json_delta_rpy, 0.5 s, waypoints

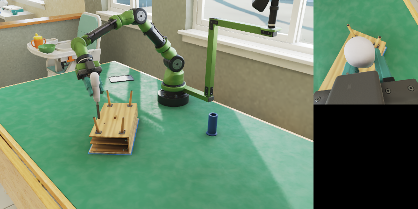R 513 88 222, 11 70 -71, 99 -17 -1, 33. Camera 1105 1139 717, -59 -68 -42, -76 66 0

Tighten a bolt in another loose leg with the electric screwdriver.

{"arm": {"position": {"x": 39.2, "y": 45.7, "z": -3.1}, "rotation": {"roll": 0.0, "pitch": -0.4, "yaw": -0.3}, "grip": 0.00}}
